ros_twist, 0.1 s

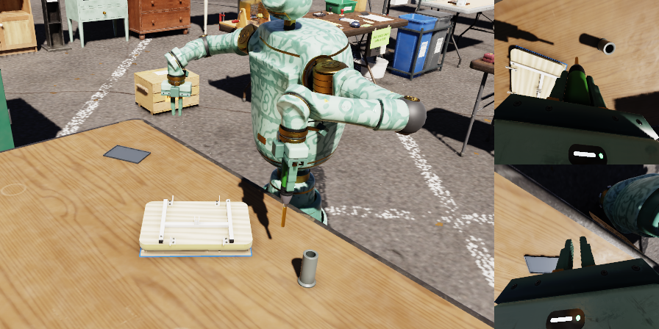R 350 -332 131, -1 0 -100, -87 50 0, 14. L 353 474 249, 0 0 -100, 25 97 0, 33. Base. Camera 963 1350 849, -43 -77 -47, -89 46 6

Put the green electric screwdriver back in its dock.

right_twist: {linear: {x: 0.000, y: 0.000, z: 0.000}, angular: {x: 0.00, y: 0.00, z: 0.00}}
right_gripper: {position: 0.014}
left_twist: {linear: {x: -0.038, y: 0.207, z: -0.008}, angular: {x: -0.02, y: -0.02, z: 1.45}}
left_gripper: {position: 0.023}
cmd_vel: {linear: {x: 0.000, y: 0.000}, angular: {z: 0.00}}
